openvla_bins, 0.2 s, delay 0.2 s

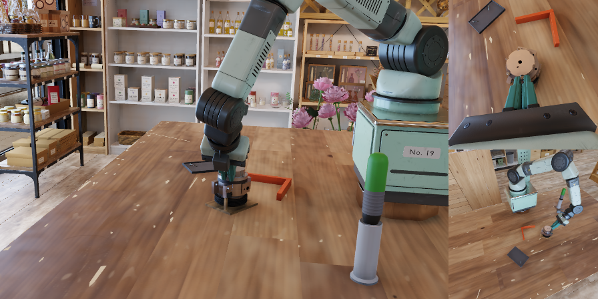R 10 54 1096, 8 58 81, 97 16 -20, 6. Camera 430, 3 -97 -26

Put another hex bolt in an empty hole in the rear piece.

128 129 129 128 128 128 13
